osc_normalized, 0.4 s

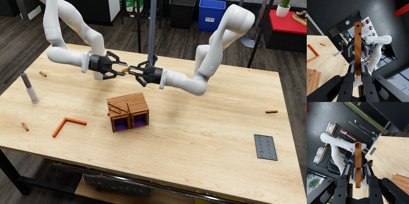R 411 -34 373, 1 100 -8, 53 -7 -84, 34. L 383 12 350, 0 -100 9, -53 8 85, 13. Camera 1250 296 1046, -69 -15 -70, -22 98 1

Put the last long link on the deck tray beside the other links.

[0.000, -0.001, 0.000, 0.000, 0.000, 0.000, 1.00, 0.000, 0.004, 0.000, 0.000, 0.000, 0.000, 0.99]
